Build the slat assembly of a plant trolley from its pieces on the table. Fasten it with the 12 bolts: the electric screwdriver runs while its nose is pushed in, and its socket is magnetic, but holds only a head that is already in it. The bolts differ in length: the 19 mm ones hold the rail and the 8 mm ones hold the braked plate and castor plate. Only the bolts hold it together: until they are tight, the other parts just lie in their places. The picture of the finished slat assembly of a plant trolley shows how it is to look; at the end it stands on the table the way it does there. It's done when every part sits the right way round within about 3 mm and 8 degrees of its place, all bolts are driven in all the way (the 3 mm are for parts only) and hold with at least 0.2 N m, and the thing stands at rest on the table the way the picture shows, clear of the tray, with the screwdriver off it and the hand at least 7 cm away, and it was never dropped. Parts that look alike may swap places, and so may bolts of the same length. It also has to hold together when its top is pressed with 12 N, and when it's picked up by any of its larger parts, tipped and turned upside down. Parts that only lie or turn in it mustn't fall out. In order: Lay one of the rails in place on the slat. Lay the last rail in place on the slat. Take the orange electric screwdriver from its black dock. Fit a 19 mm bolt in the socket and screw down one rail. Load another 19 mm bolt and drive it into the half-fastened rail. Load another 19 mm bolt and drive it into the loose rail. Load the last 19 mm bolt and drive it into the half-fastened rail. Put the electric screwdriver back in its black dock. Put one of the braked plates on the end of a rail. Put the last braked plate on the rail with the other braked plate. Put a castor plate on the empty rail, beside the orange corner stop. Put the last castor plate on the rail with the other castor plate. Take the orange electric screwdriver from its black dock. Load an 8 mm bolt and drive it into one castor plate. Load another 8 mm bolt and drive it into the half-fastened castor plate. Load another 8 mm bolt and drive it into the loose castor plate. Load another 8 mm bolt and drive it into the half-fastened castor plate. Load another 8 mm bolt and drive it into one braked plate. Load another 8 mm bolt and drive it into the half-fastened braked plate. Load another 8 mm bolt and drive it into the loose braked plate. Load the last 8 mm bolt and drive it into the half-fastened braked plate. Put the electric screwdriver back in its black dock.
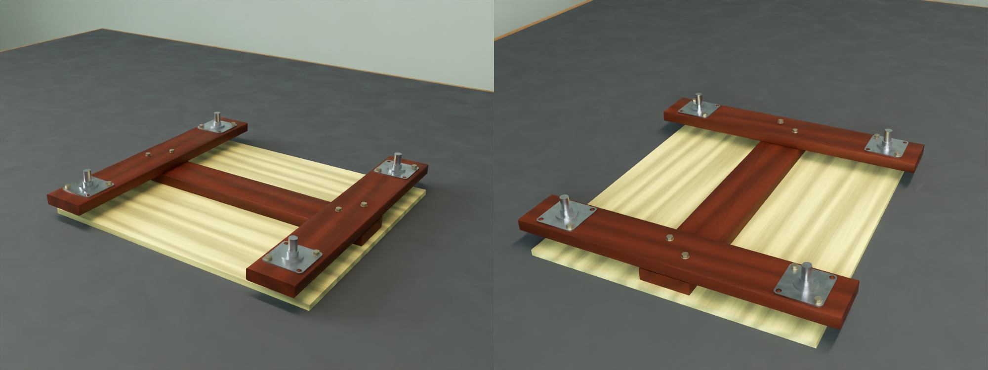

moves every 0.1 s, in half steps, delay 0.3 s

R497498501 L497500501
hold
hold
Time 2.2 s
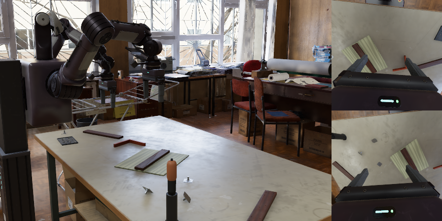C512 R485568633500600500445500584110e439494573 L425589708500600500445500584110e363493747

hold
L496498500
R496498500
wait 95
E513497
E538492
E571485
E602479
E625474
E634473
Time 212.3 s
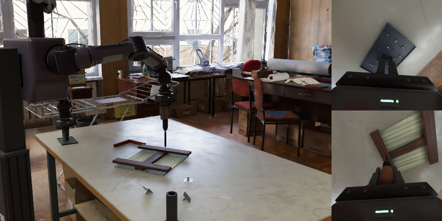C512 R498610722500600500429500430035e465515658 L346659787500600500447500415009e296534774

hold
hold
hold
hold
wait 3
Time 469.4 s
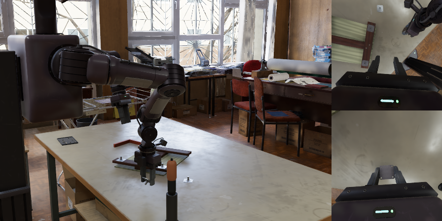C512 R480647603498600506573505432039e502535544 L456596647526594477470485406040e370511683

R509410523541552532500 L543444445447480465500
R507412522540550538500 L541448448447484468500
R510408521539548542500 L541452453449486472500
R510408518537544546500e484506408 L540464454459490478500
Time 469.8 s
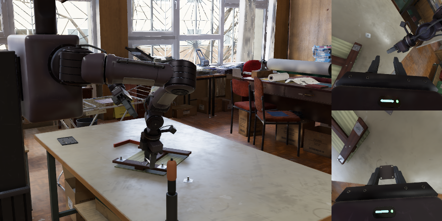C512 R481628607488593535541537417039e509530522 L466584635555568453479457412040e356516681

R510408518536542550500 L539478456470494483500
R508408520536538555500 L536494464482496491500
R510408518535532556500 L529506471492498495500
R508412517530528553500 L520506480
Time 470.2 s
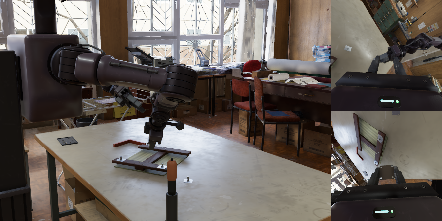C512 R483610611480576562500563423039e507531498 L474576626570541441476435428040e354521681

R504422512526522548500 L512504486
R502442508520514535500e490506482
R502462504513508523500 L499500497
R499480502507504512500
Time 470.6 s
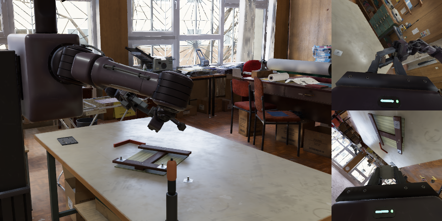C512 R486589616474547584453570446039e502534484 L481576620572532439474431433040e362524683

R498496499502502504500
hold
hold
hold
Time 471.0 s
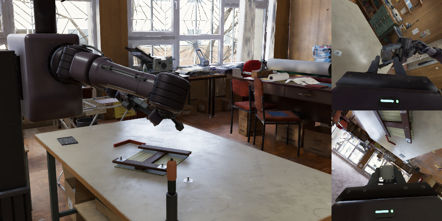C512 R486580617472532591436564458039e500535481 L482576619573532439474431433040e364524683

R498498499
B501503500
B505511500
B510524500
B516536500
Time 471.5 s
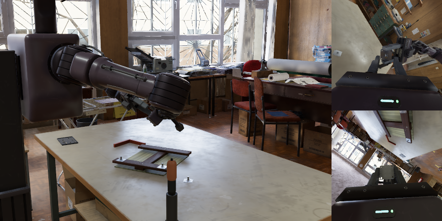C512 R487580617473532591436564458039e500535481 L481576619572532439474431433040e364524683

B521546500
B523551501
B524553501
B523551500
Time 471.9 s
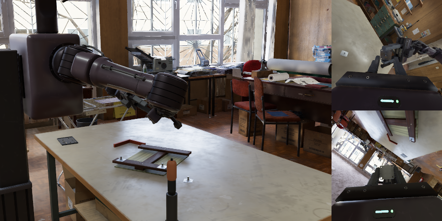C512 R485580629473532591436564458039e498535492 L480576631572532439474431433040e362524693

B520546500
B516537500
B512526500
B506513500
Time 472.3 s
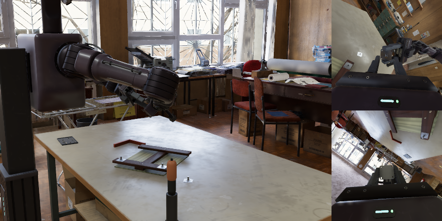C512 R480580656472532591436564458039e494535517 L475576658573531439474430433040e358524718

hold
hold
hold
hold
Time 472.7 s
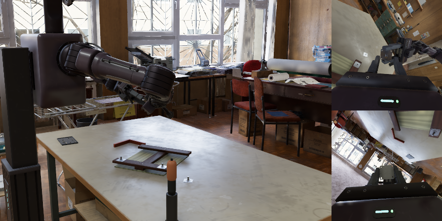C512 R478580667472532590436564458039e492535529 L473577669573531439474430433040e356524732

hold
hold
hold
hold
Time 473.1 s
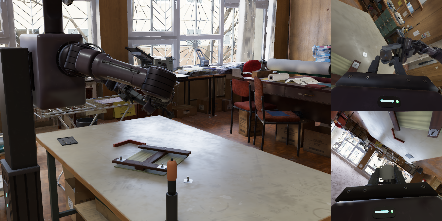C512 R479580665472532591436564458039e492535529 L474576667573532439474431433040e355524731

hold
hold
hold
hold
